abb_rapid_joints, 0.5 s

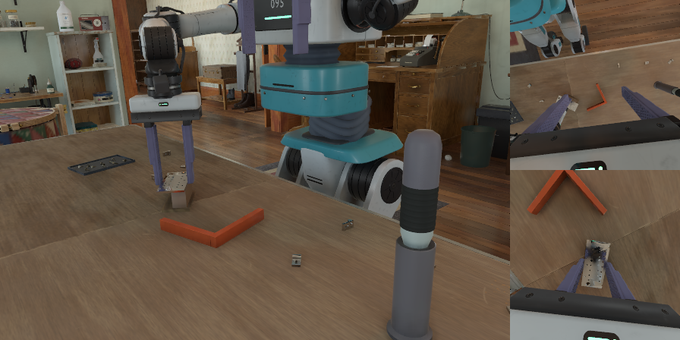R joints 85 -5 -94 63 -92 84 13, 487 73 55, 0 1 -100, 81 -58 -1, 53. L joints -26 131 48 114 129 -88 49, 364 249 301, 0 0 -100, 0 100 0, 128. Torso joints 309. Base. Camera 829 835 323, -55 -78 -30, -81 59 -5
T_ROB_R: MoveAbsJ [84.9,-4.5,-94.4,62.8,-92.5,84.0,13.2], vmax, fine, tool0;
T_ROB_R: g_MoveTo 52.6;
T_ROB_L: MoveAbsJ [-26.1,130.8,48.5,114.2,128.7,-87.5,49.3], vmax, fine, tool0;
T_ROB_L: g_MoveTo 128.0;
Set_torso [309.4];
Set_base [0.0,0.0,0.0];

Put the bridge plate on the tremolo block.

T_ROB_R: MoveAbsJ [84.8,-5.1,-94.5,62.2,-92.6,83.8,13.2], vmax, fine, tool0;
T_ROB_R: g_MoveTo 42.5;
Set_base [-0.1,0.0,0.0];
